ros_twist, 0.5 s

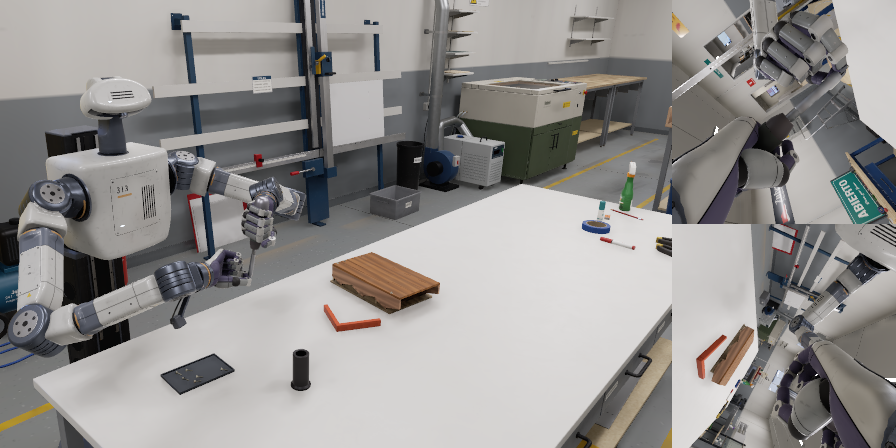R 564 -34 236, 59 77 -24, -80 60 -1, 0, tips 19 40 106, 19 53 108, 7 45 66, -10 42 59, -22 41 53. L 634 -34 352, 95 -30 -13, 30 95 1, 0, tips 35 -64 103, 20 -39 67, 5 -37 67, -9 -31 65, -21 -29 64. Base. Camera 1391 -1005 815, -50 80 -33, 85 53 3

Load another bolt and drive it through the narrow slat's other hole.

right_twist: {linear: {x: 0.000, y: 0.000, z: 0.000}, angular: {x: 0.00, y: 0.00, z: 0.00}}
right_gripper: {position: 0.000}
right_thumb: {thumb_x: 0.000, thumb_y: 0.000, thumb_z: 0.000}
right_index: {index_x: 0.000, index_y: 0.000, index_z: 0.000}
right_middle: {middle_x: 0.000, middle_y: 0.000, middle_z: 0.000}
right_ring: {ring_x: 0.000, ring_y: 0.000, ring_z: 0.000}
right_little: {little_x: 0.000, little_y: 0.000, little_z: 0.000}
left_twist: {linear: {x: -0.001, y: 0.042, z: -0.005}, angular: {x: 0.06, y: 0.10, z: 0.70}}
left_gripper: {position: 0.000}
left_thumb: {thumb_x: 0.000, thumb_y: 0.000, thumb_z: 0.000}
left_index: {index_x: 0.000, index_y: 0.000, index_z: 0.000}
left_middle: {middle_x: 0.000, middle_y: 0.000, middle_z: 0.000}
left_ring: {ring_x: 0.000, ring_y: 0.000, ring_z: 0.000}
left_little: {little_x: 0.000, little_y: 0.000, little_z: 0.000}
cmd_vel: {linear: {x: 0.000, y: 0.000}, angular: {z: 0.000}}
